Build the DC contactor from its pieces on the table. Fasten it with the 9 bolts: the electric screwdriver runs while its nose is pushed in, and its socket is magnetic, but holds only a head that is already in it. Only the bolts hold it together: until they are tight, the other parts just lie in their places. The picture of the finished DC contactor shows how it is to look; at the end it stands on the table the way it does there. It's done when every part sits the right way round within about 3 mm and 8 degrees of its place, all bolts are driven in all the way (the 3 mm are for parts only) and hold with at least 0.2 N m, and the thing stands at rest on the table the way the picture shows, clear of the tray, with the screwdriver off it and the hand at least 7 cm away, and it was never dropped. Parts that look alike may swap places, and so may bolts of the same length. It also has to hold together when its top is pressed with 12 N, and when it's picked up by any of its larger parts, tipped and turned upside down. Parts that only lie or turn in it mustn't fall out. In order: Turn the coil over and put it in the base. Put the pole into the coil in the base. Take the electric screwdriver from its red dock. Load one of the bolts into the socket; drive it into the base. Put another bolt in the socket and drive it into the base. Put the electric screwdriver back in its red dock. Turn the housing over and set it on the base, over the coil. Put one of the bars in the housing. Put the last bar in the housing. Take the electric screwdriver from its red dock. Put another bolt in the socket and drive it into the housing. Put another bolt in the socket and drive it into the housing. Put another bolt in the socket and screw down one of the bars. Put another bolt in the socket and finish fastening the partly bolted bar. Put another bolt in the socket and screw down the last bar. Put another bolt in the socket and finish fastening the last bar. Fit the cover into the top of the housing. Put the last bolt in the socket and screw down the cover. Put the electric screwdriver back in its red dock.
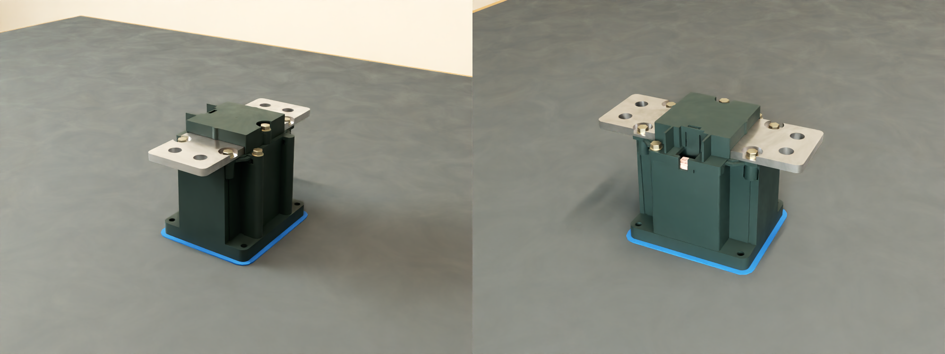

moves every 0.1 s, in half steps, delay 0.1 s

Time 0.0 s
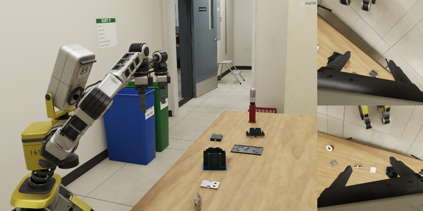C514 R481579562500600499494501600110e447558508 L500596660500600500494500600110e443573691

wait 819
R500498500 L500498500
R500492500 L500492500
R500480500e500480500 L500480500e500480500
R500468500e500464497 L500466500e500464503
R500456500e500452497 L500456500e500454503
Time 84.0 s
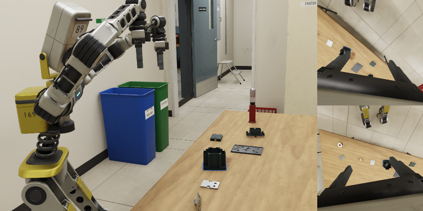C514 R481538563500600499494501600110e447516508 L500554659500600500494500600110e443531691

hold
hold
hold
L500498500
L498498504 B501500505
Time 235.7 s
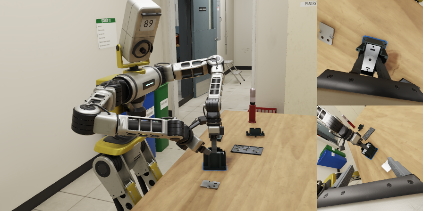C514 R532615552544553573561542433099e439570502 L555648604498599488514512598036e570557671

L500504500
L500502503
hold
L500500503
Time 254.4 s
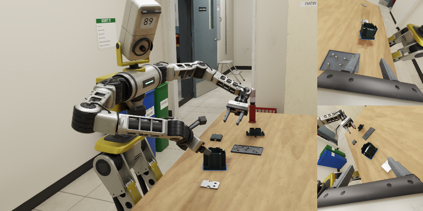C514 R532615552544553573561542433099e439568502 L588631664452551428413487549059e553569724

L544496569484444515500
L542496570485444511500
L542498573485444508500
L545498573486442505500
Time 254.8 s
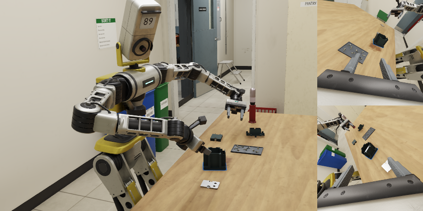C514 R532615552544553573561542433099e439568502 L597630679481537409403481512059e546572731

L545500576487442501500
L543500577490442498500
L542498578493442495500
L542498581493442493500
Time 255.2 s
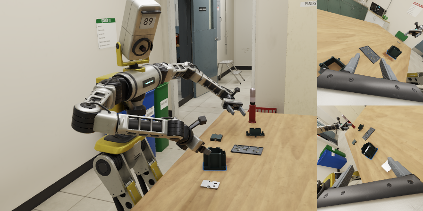C514 R532615552544553573561542433099e439568502 L606630696521528406406479472059e538571738

L540500583495442491500e462492524
L537502585496442490500
L536498587498442486500
L534498591501442483500
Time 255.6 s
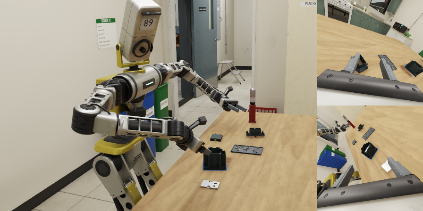C514 R532615552544553573561542433099e439570502 L615630714560522423425482436059e530569743

L533500592502442482500
L531500593502444482500
L530498595504444480500
L529498598508446479500
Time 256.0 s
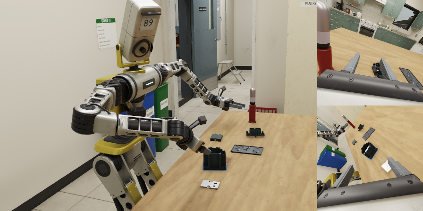C514 R532615552544553573561542433099e439569502 L621629733588513455456491411059e528568744

L530498595508454482500
L531498591505466485500
L532500571503478489500
L532502547
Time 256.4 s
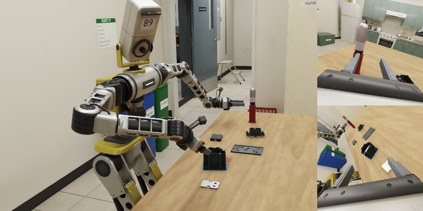C514 R532615552544553573561542433099e439569502 L627629754599502487487499401059e532572741

L530498521500496497500
L524498505
L514498498
hold
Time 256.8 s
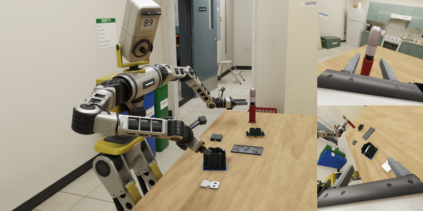C514 R532615552544553573561542433099e439569502 L633630760600500492492501400059e536577738

hold
L501500499
hold
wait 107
L507500499
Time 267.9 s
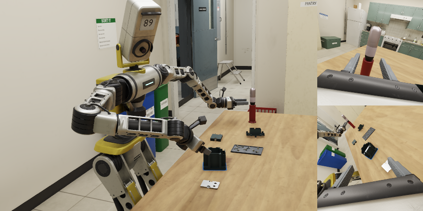C514 R532615552544553573561542433099e439569502 L634629760600500492492501400059e537577737

L518500499e518508487
L527502497
L533500497
L531500499
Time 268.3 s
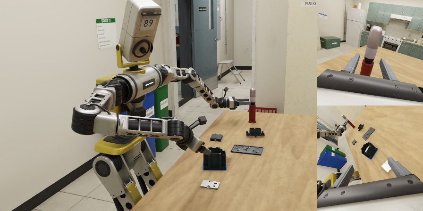C514 R532615552544553573561542433099e439570502 L638630760600500491491501400059e540579735

L528500498
L523500498
L520500498
L514500501
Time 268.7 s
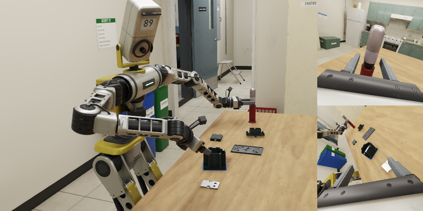C514 R532615552544553573561542433099e439570502 L644629759600500491491501400059e543584731

L507502499
hold
hold
hold
L500500500500500500464
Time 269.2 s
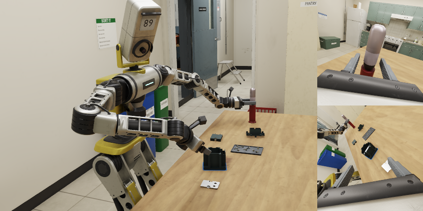C514 R532615552544553573561542433099e439570502 L645630759600500492492501400059e544586729

hold
hold
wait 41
L500498500
L499488501
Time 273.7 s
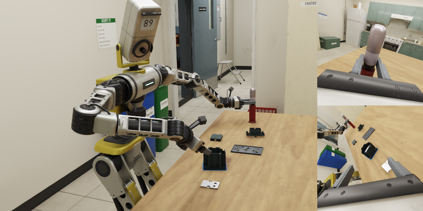C514 R532615552544553573561542433099e439570502 L645629759600500492492501400035e544586729

L499474501
L499450501
L500434500
L500428500
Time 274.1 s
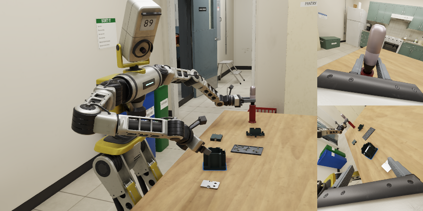C514 R532615552544553573561542433099e439570502 L645625759600500492492501400035e542580733

L500430500
L499430501
L497430500
L497436500
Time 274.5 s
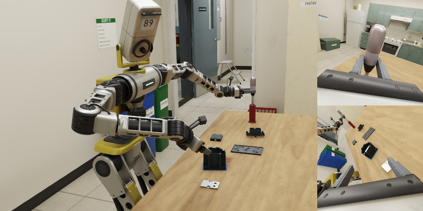C514 R532615552544553573561542433099e439570502 L645610759600500492492501400035e535571740

L497444497
L492464485
L482482468500504500500
L464496443501512504500
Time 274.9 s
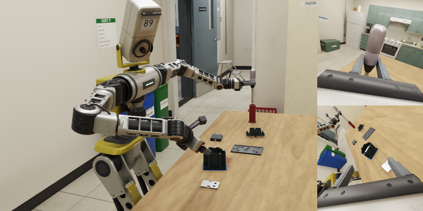C514 R532615552544553573561542433099e439570502 L644599758600500492492501400035e527567744

L450502421503520506500
L443508405507532510500
L441512400508542515500
L438514399508548517500
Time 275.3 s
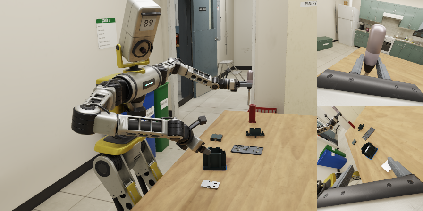C514 R532615552544553573561542433099e439570502 L635599743597506478478502403035e517564748

L434514398508550517500
L434514398508552517500
L432514399508552517500
L432516402506552516500
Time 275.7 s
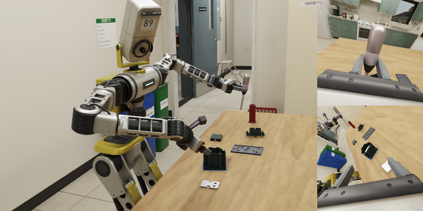C514 R532615552544553573561542433099e439570502 L622602721582519446445503417035e513557748

L431516401506552516500
R502494509 L431516401506552516500
R506484519499500501500 L429516402505552517500
R511472539494498505500 L428514406504552516500
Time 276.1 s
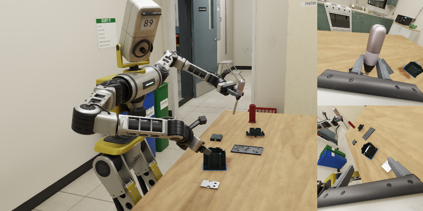C514 R533614553544553573561542433099e439569502 L608605700554531422418500443035e515553747

R516464559488496511460e545476496 L428514409502552514500
R519460574482494516460 L429512410502552514500e531524493
R520460582479492519461e588456501 L431510409502552514500
R520460584479490522500 L429510410502552514500e539544489
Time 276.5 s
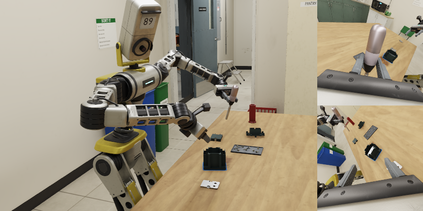C514 R536607564537562569560541431066e448566501 L592608680518537409403491478035e520555746

R522456586478490520500e609432522 L429508413501552513500
R520464587478492520500 L429512413499552514500
R523458587479492519500 L432506416499550514500
R523464587479490522500 L430508418499550514500
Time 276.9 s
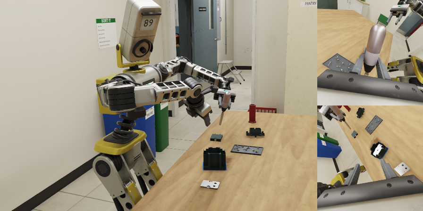C514 R540599583522577560559538429058e471553506 L577611661478538410403481516035e530565743

R521468589479490522500 L432506419499552514500
R520474587481492518500e591444585 L432506419497552514500
R517482581482494516500 L430504420497550514500
R514496566488496511500 L431506422497544514500
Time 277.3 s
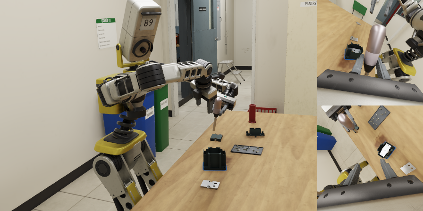C514 R545592602506588548558536427058e493540522 L563612643442533426419472551035e543579732

R508510550494496505500 L436506423498538513500
R503520530 L445506431498526510500
R501526518 L456504443498516504500
R499524511 L469502460
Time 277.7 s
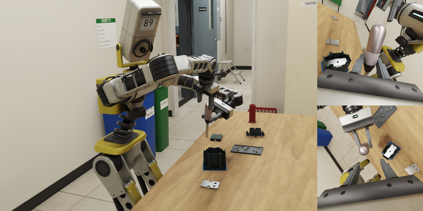C514 R547593613500591542558534426058e502538533 L549614627421526445439466572035e553590717

R500520508 L481500476499502501500e506502486
L492500488
R501504501
hold
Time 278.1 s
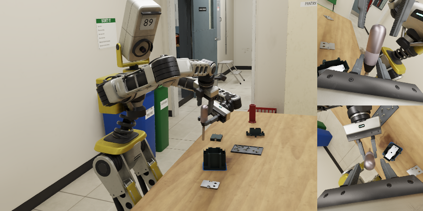C514 R547597615500591542558534426058e504539534 L544614621419525448442466574035e555591713

R500500500
hold
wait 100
R499502501
R500512506
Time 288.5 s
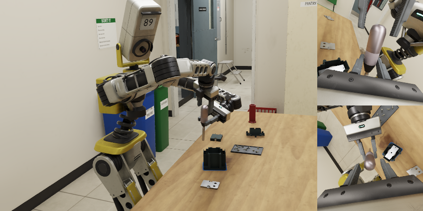C514 R547597615500591542558534426058e504539534 L544615621419525447442466574035e555591713

R499522511
R499528514500502500500
R499530514
R498528513
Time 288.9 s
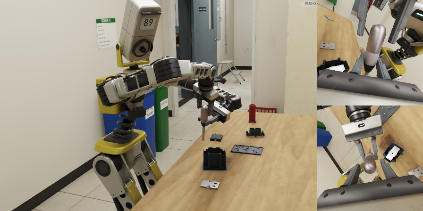C514 R547601617500591542558534426058e506540535 L544615621419525447442466574035e555591713

R498524513
R498522510
R500520508
R500518508
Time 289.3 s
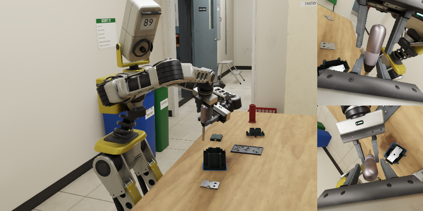C514 R547607619501591542558534426058e508542537 L544615621419525447442466574035e555591713

R500514508
R501508504
hold
hold
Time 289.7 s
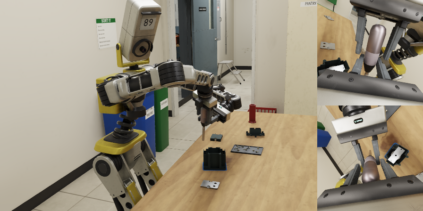C514 R547610621500591542558534426058e509544538 L544615621419525447442466574035e555591713

R500500500501500501464
hold
hold
hold
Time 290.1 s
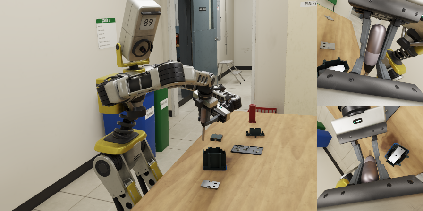C514 R547610621500590543558535426035e509544538 L544615621419525447442466574035e555591713

hold
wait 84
L500500500500500500523
hold
hold
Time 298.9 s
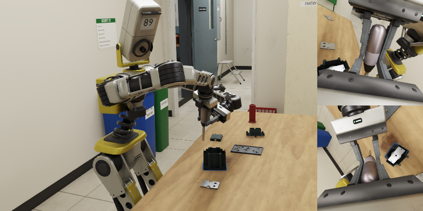C514 R547610621500590543558535426035e509544538 L544615621419525447442466574055e555591713

hold
L504498504
L515496511
L529490520
L540486526
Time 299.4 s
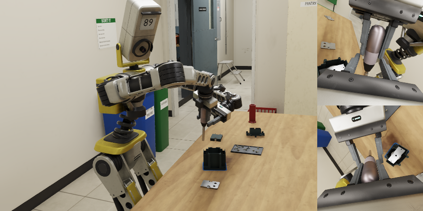C514 R547610621500590543558535426035e509544538 L546614622419525447442466574058e555591713

L547488528
L551492529501500499500
L558504528512498492500
L567526526526496481500
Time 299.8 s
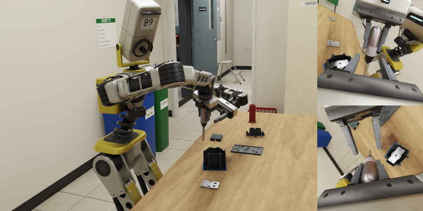C514 R547610621500590543558535426035e509544538 L555612628419526447441466573058e556589713

L574544522538492473460
L576552520544490468460
L574554519545488467460
L573556517546486464484
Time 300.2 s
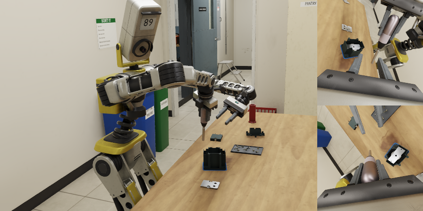C514 R547610621500590543558535426035e509544538 L571620633428551453431460561029e559585710

L573558517544484462500
L573560517543482461500
L573560517541480462500
L570560517539478459500e511486482
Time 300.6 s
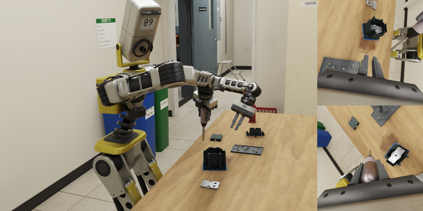C514 R547610621500590543558535426035e509544538 L587632637451581468415464539013e563582705

L570562517537478458500
L569562516535476458500
L562562514530478462500
L553558514524482464500
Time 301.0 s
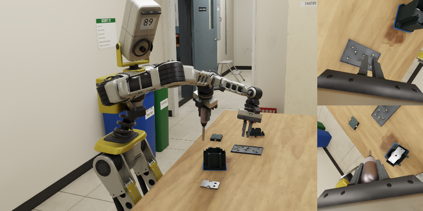C514 R547610621500590543558535426035e509544538 L602645641481597488403483516013e565580701

L538552509517488474500
L520542504508494488500
L506532500
L503522500
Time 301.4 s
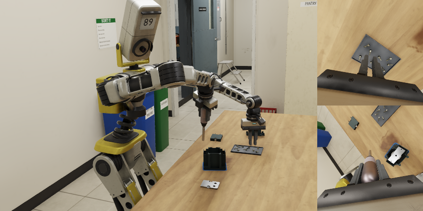C514 R547610621500590543558535426035e509544538 L610656643500600500400500505013e565583696

L500514500
hold
hold
hold
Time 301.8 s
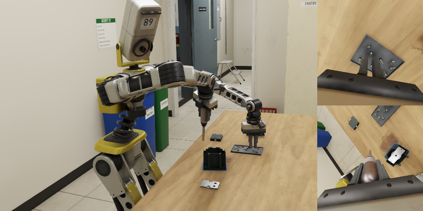C514 R547610621500590543558535426035e509544538 L610659643500600500400500506013e565584695

L500500500
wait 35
L500502500
L500508500
L500514500
L500516500
L500514500
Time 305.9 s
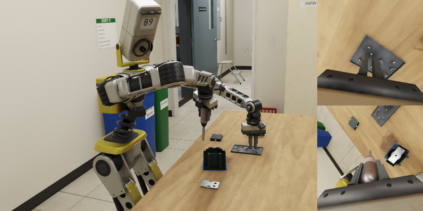C514 R547610621500590543558535426035e509544538 L611661643500600499400500506013e565585695

L499508501
hold
hold
L500500500500500500488
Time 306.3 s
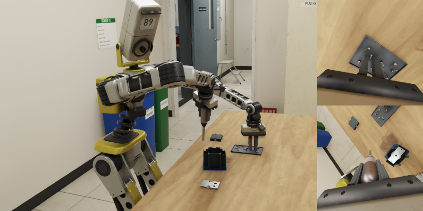C514 R547610621500590543558535426035e509544538 L610663643500600499400500506013e565586695

hold
hold
hold
hold
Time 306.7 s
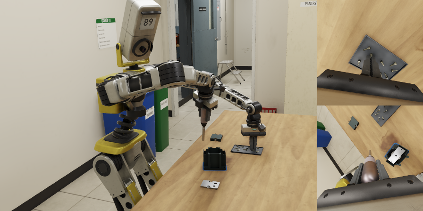C514 R547610621500590543558535426035e509544538 L611663643500600499400500506003e565586695

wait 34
L499492499
L499480499
L487464498498504504500
L469454496495510513500
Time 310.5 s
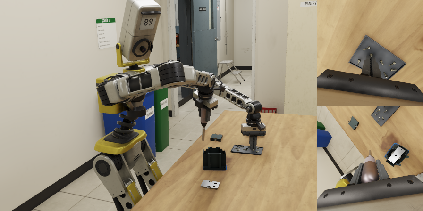C514 R547610621500590543558535426035e509544538 L610661643500600499400500506003e565585695

L447454492488520522500
L428464490481528533500
L417474489474534540500
L414478489470536541500
